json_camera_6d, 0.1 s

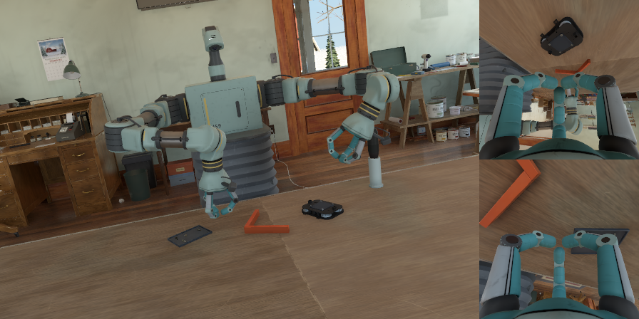R -63 169 1178, 10 95 31, -99 13 -10, 12, tips 0 -14 133, 12 7 132, -12 7 133. L 295 1 1157, -45 85 28, 35 46 -82, 7, tips 0 12 133, 10 -5 132, -10 -6 133. Base. Camera 1247, -15 -96 -24
{"right": {"position": [-0.063, 0.169, 1.178], "rotation": [0.137, 0.298, -0.945, -0.986, 0.133, -0.101], "gripper": 0.012, "thumb": [0.000, -0.014, 0.133], "index": [0.012, 0.007, 0.132], "middle": [-0.012, 0.007, 0.133]}, "left": {"position": [0.295, 0.001, 1.157], "rotation": [0.820, 0.270, 0.505, 0.350, 0.461, -0.815], "gripper": 0.007, "thumb": [0.000, 0.012, 0.133], "index": [0.010, -0.005, 0.132], "middle": [-0.010, -0.006, 0.133]}, "base": [0.000, 0.000, 0.000]}

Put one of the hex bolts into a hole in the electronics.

{"right": {"position": [-0.063, 0.169, 1.177], "rotation": [0.137, 0.298, -0.945, -0.986, 0.131, -0.102], "gripper": 0.012, "thumb": [0.000, -0.014, 0.133], "index": [0.012, 0.007, 0.132], "middle": [-0.012, 0.007, 0.132]}, "left": {"position": [0.296, 0.001, 1.156], "rotation": [0.819, 0.272, 0.505, 0.350, 0.461, -0.815], "gripper": 0.008, "thumb": [0.000, 0.012, 0.133], "index": [0.010, -0.006, 0.132], "middle": [-0.011, -0.006, 0.133]}, "base": [-0.001, -0.048, 0.000]}
